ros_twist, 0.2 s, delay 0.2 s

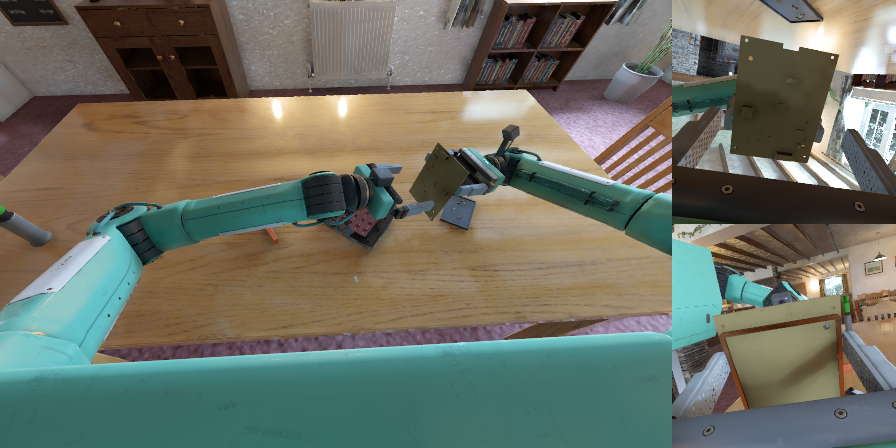R 532 -267 195, -30 92 24, 95 31 0, 102. L 508 -187 183, 34 -90 -28, 93 36 0, 109. Base. Head -3 54. Camera 129 -6 586, 58 -3 -81, -5 -100 0

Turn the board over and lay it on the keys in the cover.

right_twist: {linear: {x: 0.001, y: 0.003, z: -0.001}, angular: {x: 0.00, y: 0.00, z: 0.00}}
right_gripper: {position: 0.096}
left_twist: {linear: {x: 0.000, y: 0.000, z: 0.000}, angular: {x: 0.02, y: -0.01, z: 0.01}}
left_gripper: {position: 0.109}
cmd_vel: {linear: {x: 0.000, y: 0.000}, angular: {z: 0.00}}
head: {pan: 0.00, tilt: 0.00}
